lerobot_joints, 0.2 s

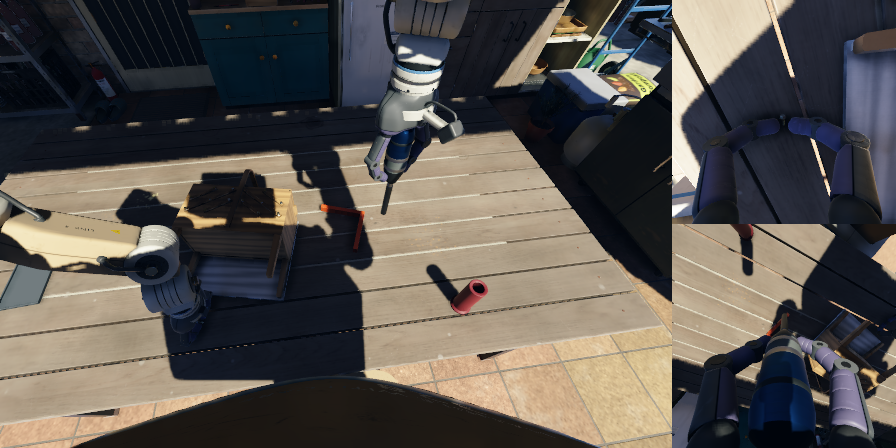R joints 121 -1 -116 75 -73 36 44, 431 -94 347, 0 0 -100, -50 87 0, 24, tips 0 -21 145, 0 20 145. L joints 70 34 -124 100 -56 -30 -34, 279 321 -1, 3 17 -98, 99 -17 0, 8, tips 0 13 130, 0 -12 130. Torso joints 581. Base. Head 0 55. Camera 90 2 680, 57 0 -82, 0 -100 0
{"right_j1.pos": 120.8, "right_j2.pos": -0.8, "right_j3.pos": -115.8, "right_j4.pos": 74.9, "right_j5.pos": -72.9, "right_j6.pos": 35.7, "right_j7.pos": 44.4, "right_grip.pos": 19, "right_thumb_x.pos": 0.0, "right_thumb_y.pos": -20.6, "right_thumb_z.pos": 144.6, "right_index_x.pos": 0.0, "right_index_y.pos": 20.0, "right_index_z.pos": 144.7, "left_j1.pos": 70.3, "left_j2.pos": 33.9, "left_j3.pos": -124.4, "left_j4.pos": 99.9, "left_j5.pos": -55.6, "left_j6.pos": -29.6, "left_j7.pos": -33.6, "left_grip.pos": 7, "left_thumb_x.pos": 0.0, "left_thumb_y.pos": 12.8, "left_thumb_z.pos": 130.0, "left_index_x.pos": 0.0, "left_index_y.pos": -12.1, "left_index_z.pos": 130.4, "t1.pos": 581.4, "forward.pos": 0.0, "left.pos": 0.0, "turn_left.pos": 0.0, "pan.pos": 0.0, "tilt.pos": 55.0}

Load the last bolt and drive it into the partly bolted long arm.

{"right_j1.pos": 120.9, "right_j2.pos": -0.8, "right_j3.pos": -115.8, "right_j4.pos": 75.0, "right_j5.pos": -73.0, "right_j6.pos": 35.7, "right_j7.pos": 44.4, "right_grip.pos": 7, "right_thumb_x.pos": 0.0, "right_thumb_y.pos": -0.3, "right_thumb_z.pos": 136.3, "right_index_x.pos": 0.0, "right_index_y.pos": -9.7, "right_index_z.pos": 131.5, "left_j1.pos": 70.3, "left_j2.pos": 34.0, "left_j3.pos": -124.4, "left_j4.pos": 100.0, "left_j5.pos": -55.5, "left_j6.pos": -29.6, "left_j7.pos": -33.7, "left_grip.pos": 6, "left_thumb_x.pos": 0.0, "left_thumb_y.pos": 10.9, "left_thumb_z.pos": 130.1, "left_index_x.pos": 0.0, "left_index_y.pos": -10.7, "left_index_z.pos": 130.4, "t1.pos": 581.5, "forward.pos": 0.0, "left.pos": -0.1, "turn_left.pos": 0.0, "pan.pos": 0.0, "tilt.pos": 54.9}
